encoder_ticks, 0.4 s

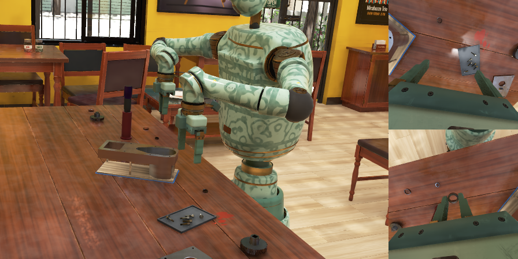R joints 81 61 -83 140 113 -111 115, 332 -223 904, 0 0 -100, 0 100 0, 25. L joints 76 64 -66 109 121 -119 82, 464 338 932, 0 0 -100, 1 100 0, 110. Torso joints 289. Base. Camera 1060 1613 1423, -41 -87 -29, -91 41 8
2967,2740,1103,3646,3333,785,3352,25,2913,2772,1298,3283,3430,699,2980,110,289,0,0,2048

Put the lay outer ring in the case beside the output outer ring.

3009,2494,1073,3522,3364,748,3492,15,2907,2770,1298,3279,3423,705,2974,110,292,0,0,2048
